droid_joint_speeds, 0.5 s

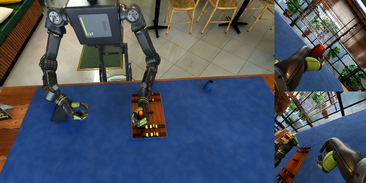R joints 28 30 -30 92 79 -42 32, 537 -51 125, -8 90 -42, 100 9 -1, 2, tips 18 35 106, 19 59 108, 6 44 74, -10 40 66, -21 39 60. L joints 19 25 -20 88 -29 -4 144, 639 187 178, 64 -77 4, -76 -64 -12, 0, tips 35 -64 102, 20 -38 68, 6 -36 68, -9 -32 64, -22 -30 62. Torso joints 391. Base. Camera 860 225 824, -53 0 -85, 4 100 -2

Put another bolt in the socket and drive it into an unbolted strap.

[0.00, 0.00, 0.00, 0.00, 0.00, 0.00, 0.00, 0.99, 0.000, 0.000, 0.000, 0.000, 0.000, 0.000, 0.000, 0.000, 0.000, 0.000, 0.000, 0.000, 0.000, 0.000, 0.000, -0.01, -0.02, 0.02, -0.02, -0.01, 0.02, -0.01, 1.00, 0.000, 0.000, 0.000, -0.003, -0.002, 0.002, 0.000, 0.000, 0.000, 0.000, 0.000, 0.000, 0.000, 0.000, 0.000, 0.000, 0.000, 0.000, 0.000]
